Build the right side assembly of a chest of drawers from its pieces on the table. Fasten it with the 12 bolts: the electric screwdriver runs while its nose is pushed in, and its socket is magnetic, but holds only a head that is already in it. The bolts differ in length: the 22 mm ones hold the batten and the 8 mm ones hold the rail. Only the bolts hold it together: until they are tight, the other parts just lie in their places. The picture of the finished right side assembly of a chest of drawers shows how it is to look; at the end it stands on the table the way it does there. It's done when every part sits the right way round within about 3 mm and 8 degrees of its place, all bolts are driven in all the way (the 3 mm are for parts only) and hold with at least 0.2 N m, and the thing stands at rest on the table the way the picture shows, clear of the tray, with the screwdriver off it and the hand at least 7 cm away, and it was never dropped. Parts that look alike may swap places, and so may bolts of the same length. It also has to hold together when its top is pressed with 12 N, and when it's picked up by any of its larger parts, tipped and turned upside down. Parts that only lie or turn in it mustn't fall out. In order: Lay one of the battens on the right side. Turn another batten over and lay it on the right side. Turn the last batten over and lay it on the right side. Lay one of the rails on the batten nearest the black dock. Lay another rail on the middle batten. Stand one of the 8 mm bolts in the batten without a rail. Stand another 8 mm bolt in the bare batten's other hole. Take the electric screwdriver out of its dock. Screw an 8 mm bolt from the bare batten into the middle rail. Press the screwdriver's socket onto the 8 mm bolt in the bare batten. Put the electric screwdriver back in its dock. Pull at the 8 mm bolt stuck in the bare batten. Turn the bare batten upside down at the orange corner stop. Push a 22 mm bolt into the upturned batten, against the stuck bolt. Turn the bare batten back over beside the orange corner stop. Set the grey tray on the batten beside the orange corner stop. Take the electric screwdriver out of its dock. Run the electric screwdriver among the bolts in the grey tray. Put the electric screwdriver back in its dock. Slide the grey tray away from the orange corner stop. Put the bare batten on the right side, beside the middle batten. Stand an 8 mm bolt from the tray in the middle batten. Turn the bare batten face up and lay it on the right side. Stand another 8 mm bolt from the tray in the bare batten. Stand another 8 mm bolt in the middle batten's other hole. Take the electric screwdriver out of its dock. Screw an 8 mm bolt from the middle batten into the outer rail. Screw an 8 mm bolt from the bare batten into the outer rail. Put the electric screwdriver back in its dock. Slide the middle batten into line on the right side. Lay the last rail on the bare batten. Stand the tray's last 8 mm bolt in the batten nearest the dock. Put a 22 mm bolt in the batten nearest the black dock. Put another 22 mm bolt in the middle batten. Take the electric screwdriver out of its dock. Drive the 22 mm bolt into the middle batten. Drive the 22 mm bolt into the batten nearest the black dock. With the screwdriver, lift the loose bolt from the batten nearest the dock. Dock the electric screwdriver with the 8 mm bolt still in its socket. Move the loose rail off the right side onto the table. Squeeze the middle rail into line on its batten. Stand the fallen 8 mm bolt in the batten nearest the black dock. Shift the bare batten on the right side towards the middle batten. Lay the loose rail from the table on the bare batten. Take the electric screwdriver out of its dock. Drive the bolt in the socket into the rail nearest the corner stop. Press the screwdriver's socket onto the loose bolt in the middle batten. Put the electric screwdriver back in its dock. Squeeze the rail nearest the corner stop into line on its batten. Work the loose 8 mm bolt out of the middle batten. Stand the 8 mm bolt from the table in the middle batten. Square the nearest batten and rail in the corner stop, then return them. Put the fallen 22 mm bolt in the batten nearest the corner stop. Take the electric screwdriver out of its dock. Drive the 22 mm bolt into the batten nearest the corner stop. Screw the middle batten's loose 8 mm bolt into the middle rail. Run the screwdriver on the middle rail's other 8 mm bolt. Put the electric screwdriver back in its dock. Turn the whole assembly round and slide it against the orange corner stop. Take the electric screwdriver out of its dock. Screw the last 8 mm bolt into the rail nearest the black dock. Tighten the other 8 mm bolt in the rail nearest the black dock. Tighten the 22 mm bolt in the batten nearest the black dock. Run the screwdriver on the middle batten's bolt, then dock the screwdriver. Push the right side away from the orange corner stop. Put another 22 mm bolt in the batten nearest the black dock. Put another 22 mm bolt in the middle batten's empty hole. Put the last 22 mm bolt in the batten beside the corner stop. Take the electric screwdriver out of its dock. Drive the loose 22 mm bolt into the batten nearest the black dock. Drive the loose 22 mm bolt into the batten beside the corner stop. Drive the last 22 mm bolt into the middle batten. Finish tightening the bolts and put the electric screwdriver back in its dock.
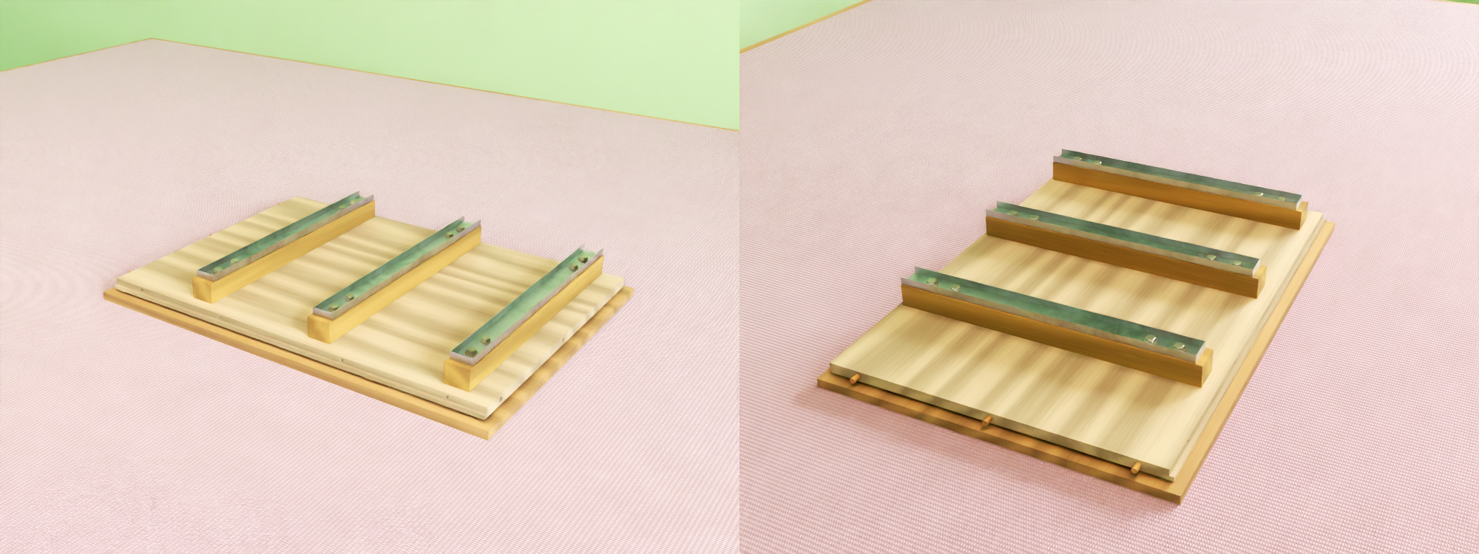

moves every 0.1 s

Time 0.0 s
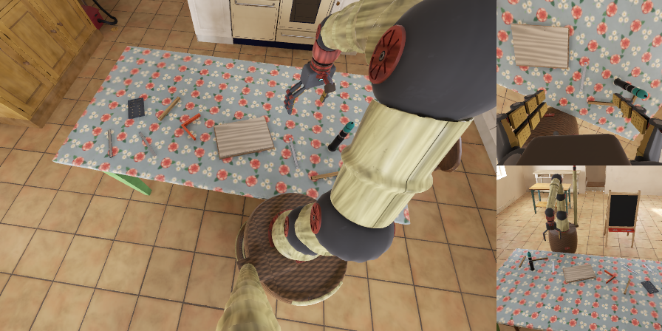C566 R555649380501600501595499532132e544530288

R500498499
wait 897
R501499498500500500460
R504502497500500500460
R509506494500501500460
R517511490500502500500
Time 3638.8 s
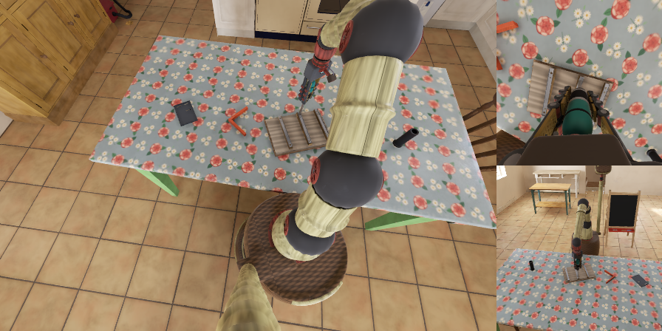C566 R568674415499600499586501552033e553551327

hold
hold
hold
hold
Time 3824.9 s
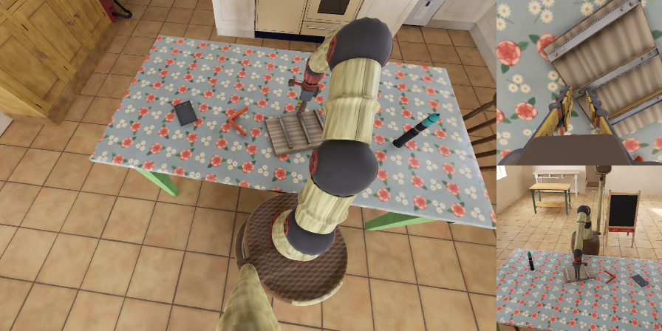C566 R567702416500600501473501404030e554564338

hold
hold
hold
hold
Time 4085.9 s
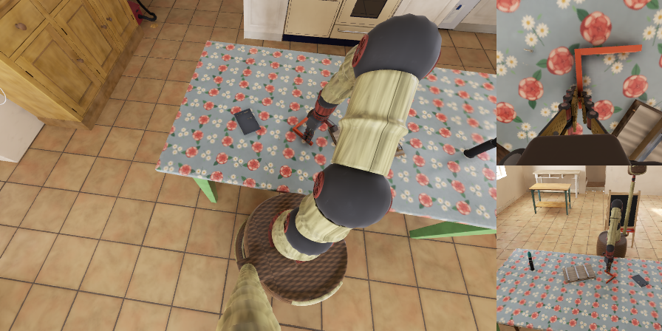C566 R575706380500600501576499565006e558553320

hold
hold
hold
R500497499500500499500
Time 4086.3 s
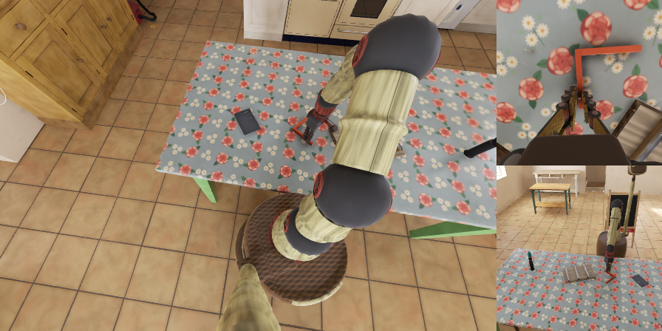C566 R575706380500600501576499565012e558553320

R500495499499500498500
R499493499496500497500
R498493499492500494500
R499494499488499489500
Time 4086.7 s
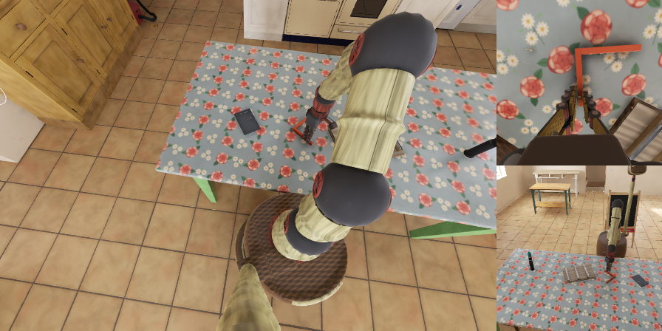C566 R575704380505600495576500565012e556553321

R499495500484499486500
R499495500481499483500
R499497500479499481500
R499498500478499480500
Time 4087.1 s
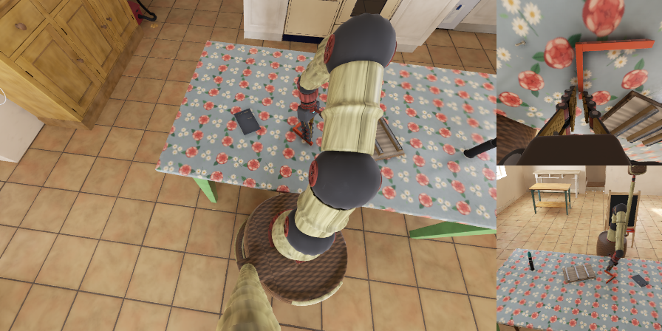C566 R574703380528591470574500567012e549560333

R499498500478499479500
R498500499478499479500
R498502499478500480500
R498503500478500480500
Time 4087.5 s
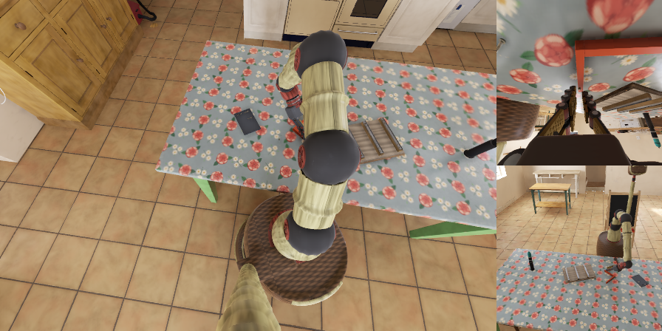C566 R574704380551566445574499567012e540578350

R499503500479500481500
R499504499482500483500
R499503498486499487500
R499501498490499491500
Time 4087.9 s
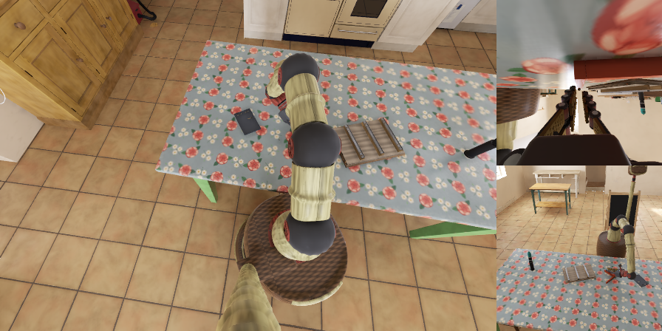C567 R574706380563536431574499568012e535599361

R499500498494500495500
R500500498497500497500
hold
R500499499500500500500
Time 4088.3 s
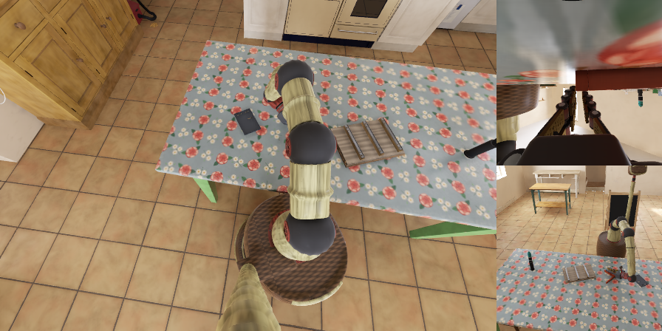C567 R574706380565528430574499568012e534604363

hold
hold
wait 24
R500499499
R500500499
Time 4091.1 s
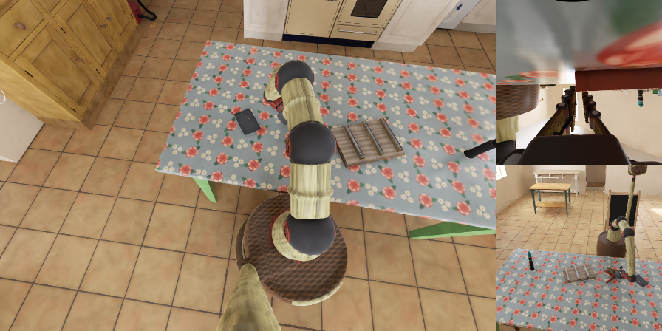C567 R574706380565528429574499568012e534604363

R500501499
R500502498
hold
R500500499
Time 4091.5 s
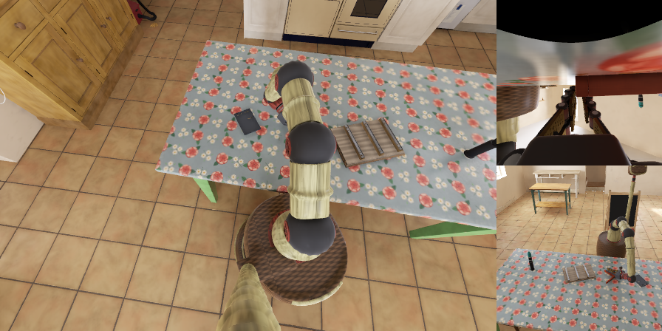C567 R574708380565528429574499568012e534605363

hold
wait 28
R499499499500500500494
hold
R500498499
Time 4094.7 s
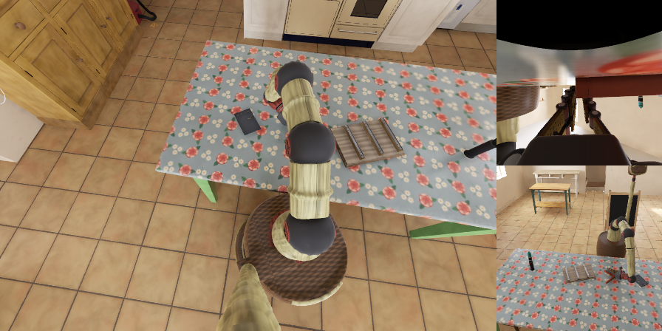C567 R574708380565528429574499568012e534606363

hold
hold
hold
hold
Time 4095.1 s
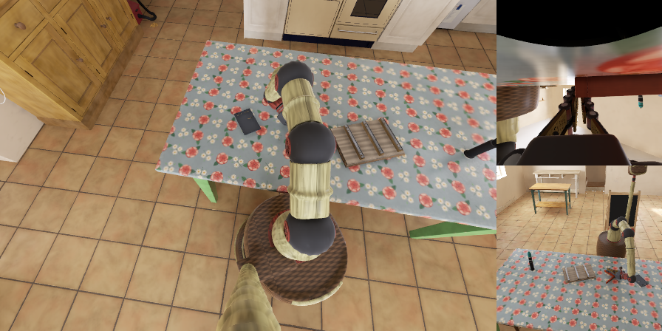C567 R574708380565528429574499568005e534606363

hold
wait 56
R500496498
R500493498
R500488499
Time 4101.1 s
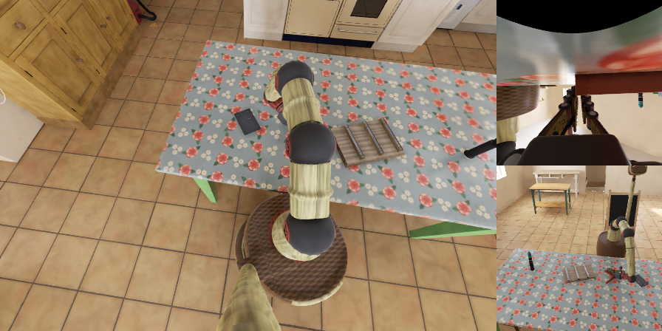C567 R574707380565528429574499568005e534605363

R500483500
R500477500
R501473500501500500500
R507473502503501502500
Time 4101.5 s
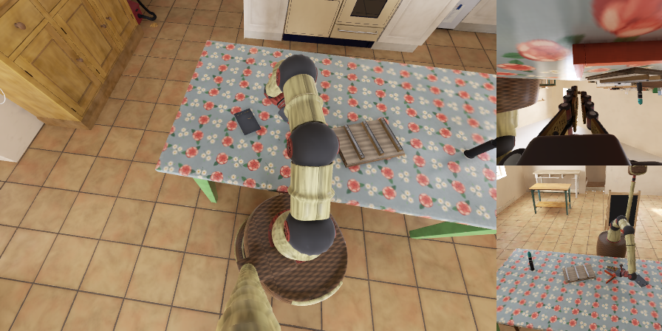C567 R575699380565529430573499568005e534598361

R515477503505503505500
R525483505509505508500
R534488508513507510500
R543493510516508512500
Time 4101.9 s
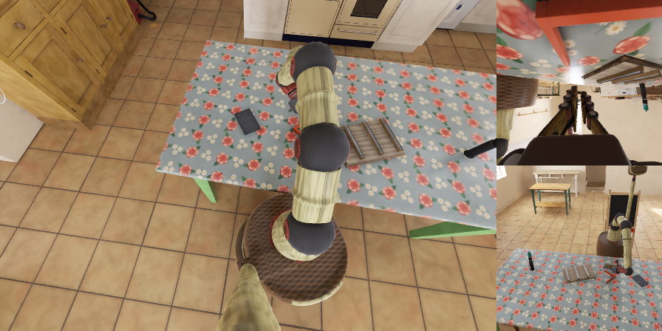C567 R582692383559541430577499564005e544586356

R548497512518509513500
R550499512520509513500
R551499512521509513500
R551497511521509512500
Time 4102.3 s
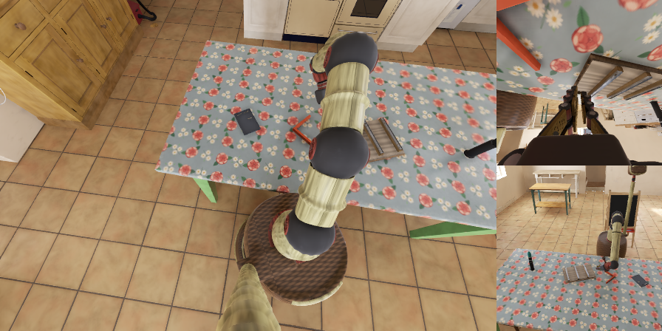C567 R605691389536572440586499551005e561577349

R550496511522509511500
R549497510522509510500
R550498510523509509500
R550499510523509508500
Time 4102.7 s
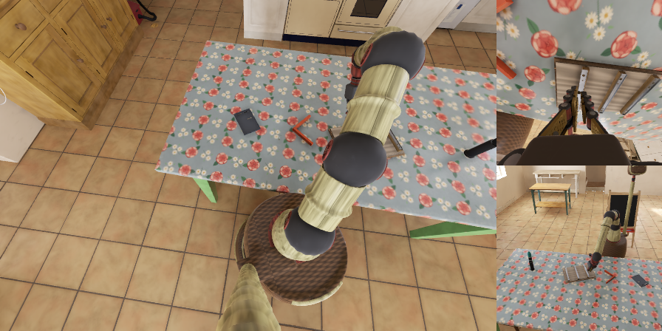C566 R627691394516591462592499538005e578571340

R549500509523509507500
R544503508521508506500
R538506507519507505500
R529509505515505504500
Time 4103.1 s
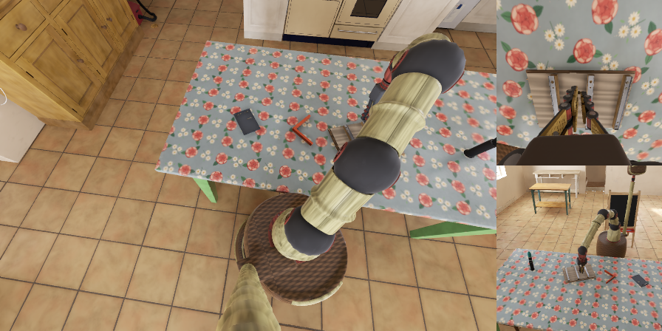C566 R646692399504599490597499526005e590570332

R520511503511504502500
R509513502506502501500
R501512501
R498509500501500500500
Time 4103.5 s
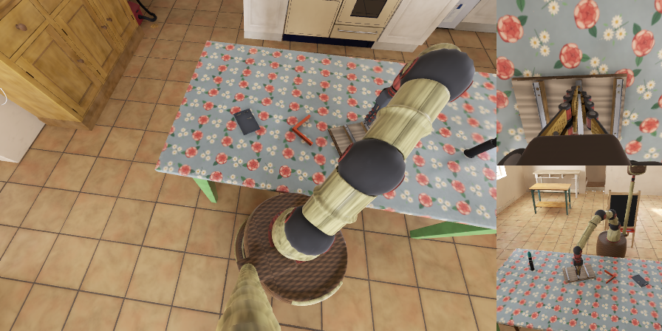C566 R652698400501600500597499523005e595573330

R498505499
R498502498
R498501499
hold
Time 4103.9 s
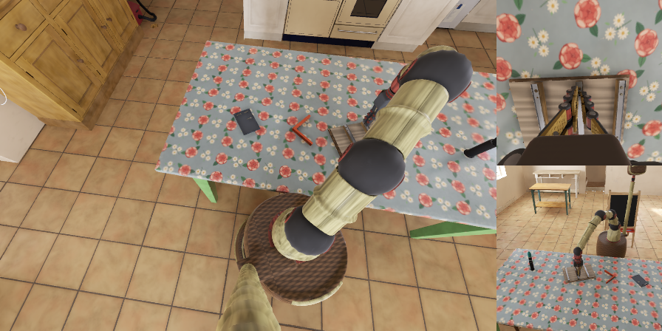C566 R652700400501600501597499522005e595574331

hold
hold
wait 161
R500499499
R500501499
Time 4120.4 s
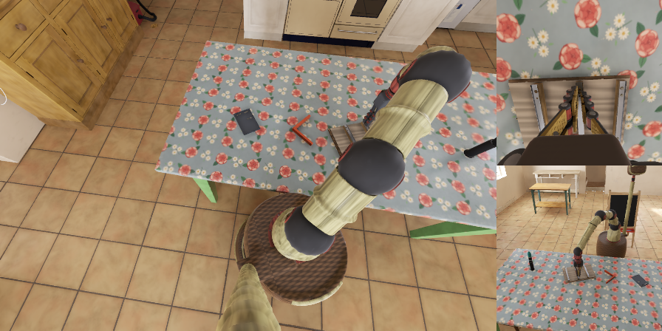C566 R652700400501600501597499522005e595574331

R500502500
R500502500
R500501500
R500500499
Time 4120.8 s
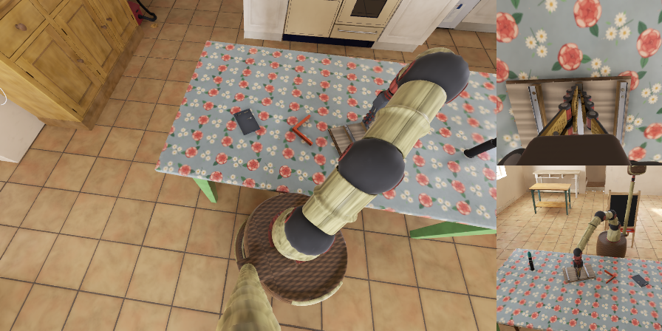C566 R652702401501600500597499522005e596575331

R500500499
R500500498
hold
hold
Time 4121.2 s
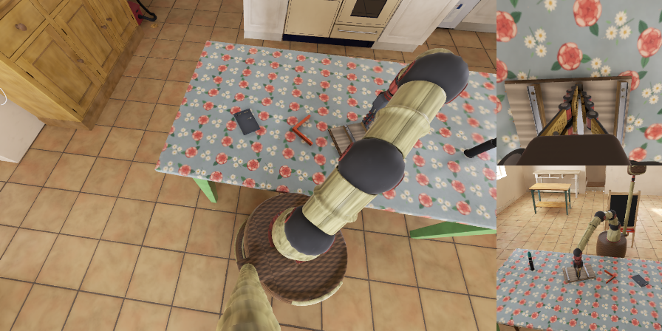C566 R652703400501600501597499522005e596576331

R499498499
hold
hold
hold
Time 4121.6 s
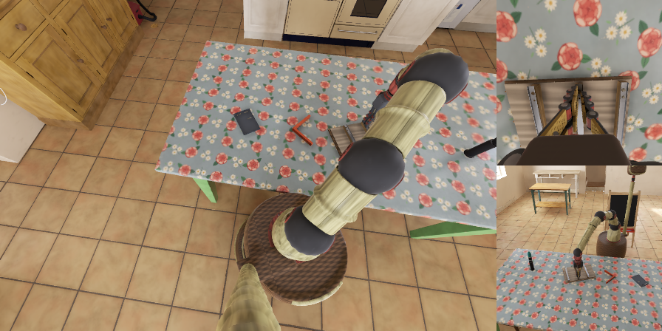C566 R652703400501600501597499522005e596576331

hold
hold
hold
hold
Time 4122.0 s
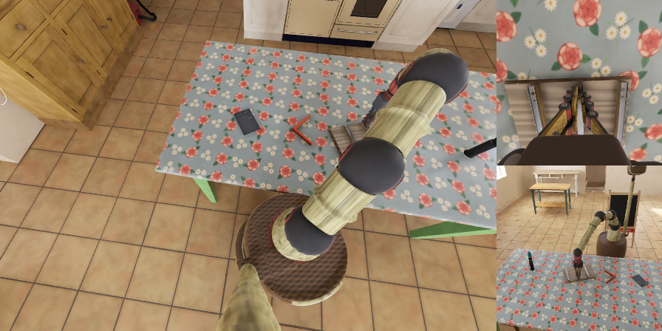C566 R652703401501600501597499522005e596576331

hold
hold
hold
hold
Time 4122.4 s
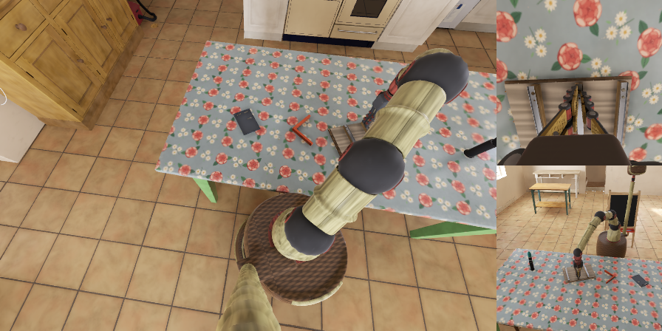C566 R652703401501600501597499522005e596576331

hold
hold
hold
hold
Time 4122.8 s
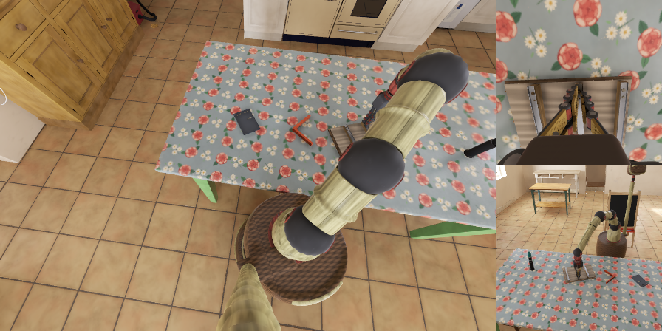C566 R652703401501600501597499522005e596576331

hold
hold
hold
hold
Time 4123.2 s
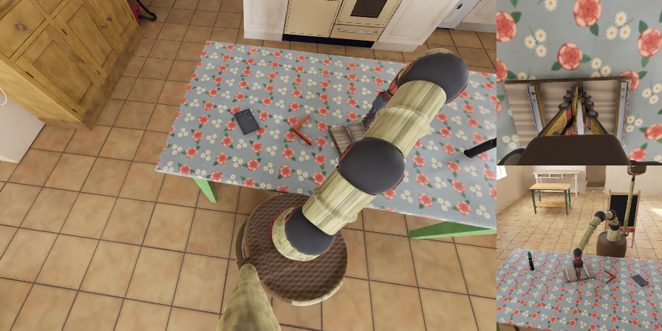C566 R652703401501600501597499522005e596576331

hold
hold
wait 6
R500498499500500500503
hold
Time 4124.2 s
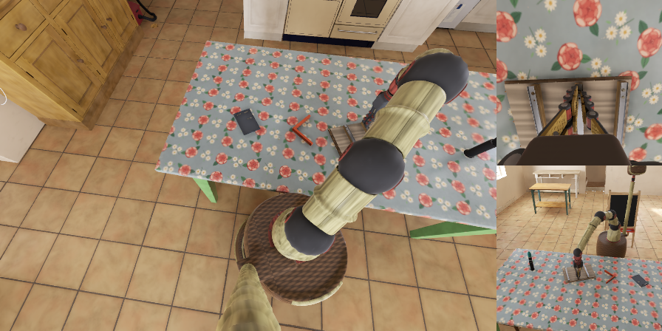C566 R652703401501600500597499522005e596576331

hold
R499497498
R499495498
R499493499
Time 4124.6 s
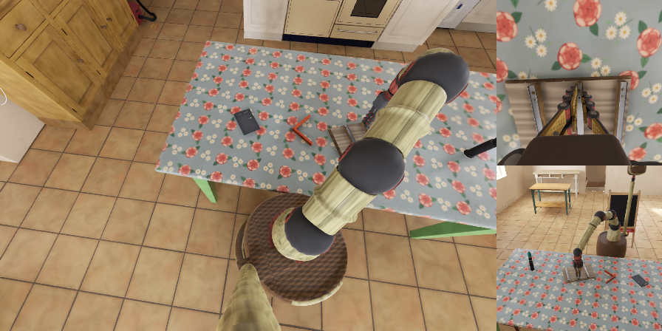C566 R652702400501600500597499522008e596576331

R499493500
R499494499
R499495499
hold
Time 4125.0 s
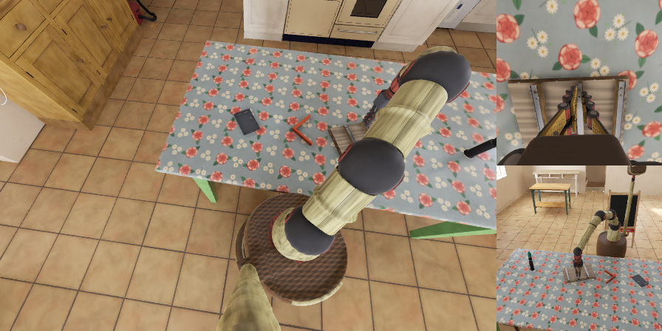C566 R652700401501600500597499522008e595575331

hold
hold
hold
hold
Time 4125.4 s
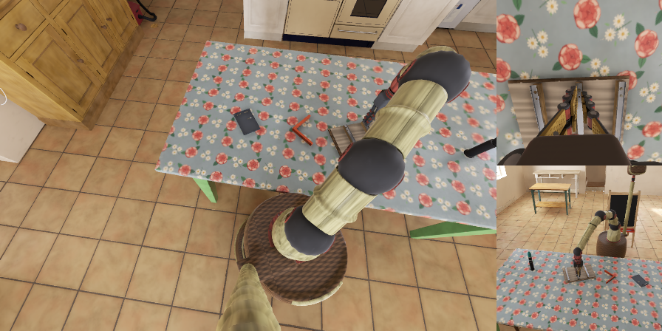C566 R652700401501600500597499522008e595575331

hold
hold
hold
hold
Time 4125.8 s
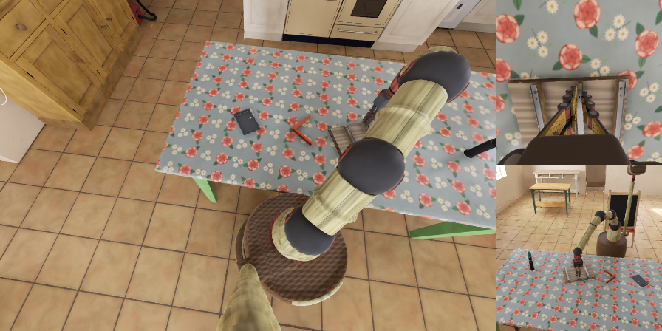C566 R652700401501600500597499522008e595575331

hold
hold
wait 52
R499497498
R499495498
